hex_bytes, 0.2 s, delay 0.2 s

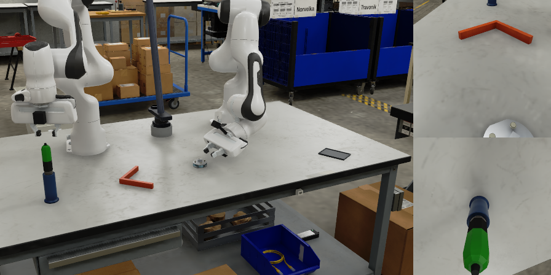R -511 507 1445, 0 100 0, 100 0 -3, 42. L 22 689 1745, -76 40 -51, -55 0 83, 40. Camera 749, 0 34 94, 100 -1 0

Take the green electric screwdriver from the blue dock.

7FE8028008008007FF7918007FF7FF80180080080F
